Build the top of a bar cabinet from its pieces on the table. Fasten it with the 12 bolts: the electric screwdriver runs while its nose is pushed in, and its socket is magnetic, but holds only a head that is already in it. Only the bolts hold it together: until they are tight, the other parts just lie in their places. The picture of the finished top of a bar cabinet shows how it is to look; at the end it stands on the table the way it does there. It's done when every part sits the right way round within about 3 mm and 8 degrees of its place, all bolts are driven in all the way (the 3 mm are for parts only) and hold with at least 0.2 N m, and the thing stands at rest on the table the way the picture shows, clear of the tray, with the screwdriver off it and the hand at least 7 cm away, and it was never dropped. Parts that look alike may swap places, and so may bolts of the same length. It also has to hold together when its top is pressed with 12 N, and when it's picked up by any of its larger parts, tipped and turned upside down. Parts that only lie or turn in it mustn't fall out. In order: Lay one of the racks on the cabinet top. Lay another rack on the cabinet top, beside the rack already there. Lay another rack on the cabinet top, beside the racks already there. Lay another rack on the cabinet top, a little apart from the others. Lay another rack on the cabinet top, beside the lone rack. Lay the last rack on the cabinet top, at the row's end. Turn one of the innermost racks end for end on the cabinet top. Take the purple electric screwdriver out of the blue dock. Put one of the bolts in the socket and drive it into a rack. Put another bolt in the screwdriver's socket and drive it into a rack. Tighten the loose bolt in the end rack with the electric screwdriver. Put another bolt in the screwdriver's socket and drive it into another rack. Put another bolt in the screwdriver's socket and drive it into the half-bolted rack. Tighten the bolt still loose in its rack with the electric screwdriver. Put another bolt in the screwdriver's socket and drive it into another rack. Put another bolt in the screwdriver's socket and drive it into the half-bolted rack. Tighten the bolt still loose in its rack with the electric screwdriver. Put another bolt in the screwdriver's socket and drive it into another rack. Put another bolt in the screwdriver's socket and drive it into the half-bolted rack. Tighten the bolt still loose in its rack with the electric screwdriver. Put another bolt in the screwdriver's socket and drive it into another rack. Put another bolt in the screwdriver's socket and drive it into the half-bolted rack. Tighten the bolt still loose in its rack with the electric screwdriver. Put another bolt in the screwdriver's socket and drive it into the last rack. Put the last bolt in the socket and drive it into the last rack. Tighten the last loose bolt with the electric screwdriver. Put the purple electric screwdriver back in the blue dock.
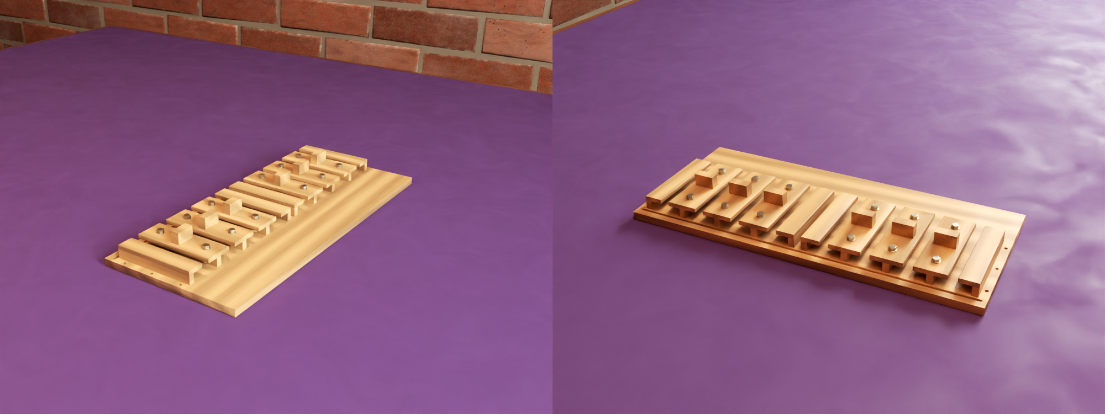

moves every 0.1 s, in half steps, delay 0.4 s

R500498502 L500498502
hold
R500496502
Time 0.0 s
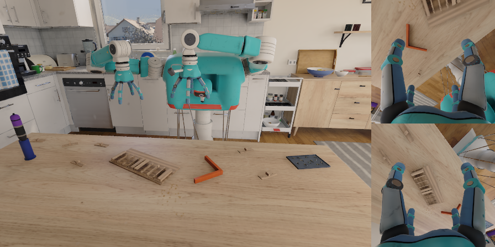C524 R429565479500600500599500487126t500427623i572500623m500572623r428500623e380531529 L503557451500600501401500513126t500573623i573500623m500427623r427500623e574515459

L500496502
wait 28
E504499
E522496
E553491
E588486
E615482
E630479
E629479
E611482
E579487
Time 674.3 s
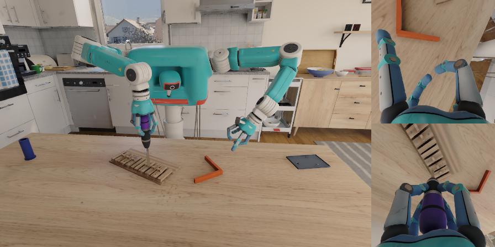C524 R459583423501600500595499470029t500479623i520500622m500521622r480500622e401512463 L551611450442581508421441516012t500513611i592500612m500487611r407500612e617523490

Rt499523487i474497485m496470481r531497480 L545504495530446484500
Rt499523487i474497485m496470481r531497480 L545504495530446484500
Rt499523487i474497485m496470481r531497480 L543504494528446483500
Rt499523487i474497485m496470481r531497480 L543504494525444485500
Rt499523487i474497485m496470481r531497480 L543504494523442484500
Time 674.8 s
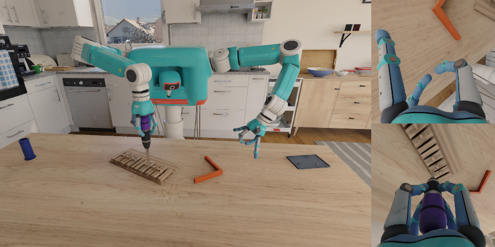C524 R459583423501600500595499470029t500479623i520500622m500521622r480500622e401512463 L563613447450587506419457460012t500513611i592500612m500487611r407500612e618520493

Rt499523487i474497485m496470481r531497480 L545504495523442484500
Rt499523487i474497485m496470481r531497480 L545502495523444486500
Rt499523487i474497485m496470481r531497480 L546502493521442485500
Rt499523487i474497485m496470481r531497480 L544504492519442485500
Rt499523487i474497485m496470481r531497480 L544504492517440484500e497492497
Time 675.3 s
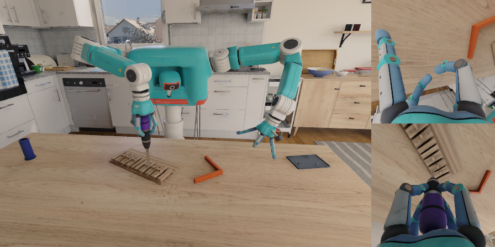C524 R459583423501600500595499470029t500479623i520500622m500521622r480500622e401512463 L575615445460592505449483416012t500513611i592500612m500487611r407500612e618519494

Rt499523487i474497485m496470481r531497480 L543504494517440486500
Rt499523487i474497485m496470481r531497480 L543502494517440486500
Rt499523487i474497485m496470481r531497480 L545504495515440486500
Rt499523487i474497485m496470481r531497480 L545504495512440487500
Rt499523487i474497485m496470481r531497480 L545504495512438487500
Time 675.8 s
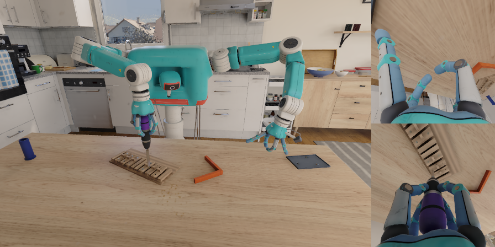C524 R459583423501600500595499470029t500479623i520500622m500521622r480500622e401512463 L588617443471595504499504400012t500513611i592500612m500487611r407500612e618518494

Rt499523487i474497485m496470481r531497480 L545504495510438486500
R499494502499500502500t499523487i474497485m496470481r531497480 L543504494508438486500
Rt499523487i474497485m496470481r531497480 L543504494508438488500
Rt499523487i474497485m496470481r531497480 L545504495508438488500
Rt499523487i474497485m496470481r531497480 L545504495506438487500
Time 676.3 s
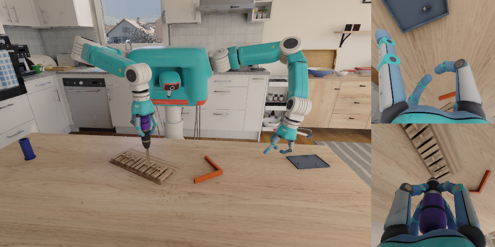C524 R459583423501600500595499470029t500479623i520500622m500521622r480500622e401512463 L600619441481598502554513417012t500513611i592500612m500487611r407500612e618518493

Rt499523487i474497485m496470481r531497480 L545504495504438487500
Rt499523487i474497485m496470481r531497480 L543504494501438488500e495500488
Rt499523487i474497485m496470481r531497480 L543504494501440488500
Rt499523487i474497485m496470481r531497480 L535502494501450490500
Rt499523487i474497485m496470481r531497480 L525500499500466494500
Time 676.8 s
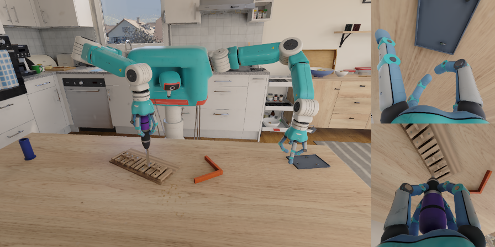C524 R459583423500600500595500470029t500479623i520500622m500521622r480500622e401512463 L612621439491600501592508461012t500513611i592500612m500487611r407500612e617519492

Rt499523487i474497485m496470481r531497480 L514498502499480498500
Rt499523487i474497485m496470481r531497480 L506496502
Rt499523487i474497485m496470481r531497480 L502496501501498498500
Rt499523487i474497485m496470481r531497480
Rt499523487i474497485m496470481r531497480
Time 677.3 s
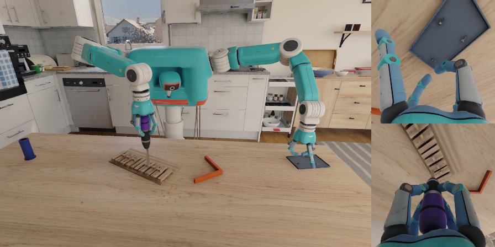C524 R459583423500600500595500470029t500479623i520500622m500521622r480500622e401512463 L622623437499600500600501504012t500513611i592500612m500487611r407500612e617519490

Rt499523487i474497485m496470481r531497480
Rt499523487i474497485m496470481r531497480
Rt499523487i474497485m496470481r531497480
Rt499523487i474497485m496470481r531497480
Rt499523487i474497485m496470481r531497480
Rt499523487i474497485m496470481r531497480
Rt499523487i474497485m496470481r531497480
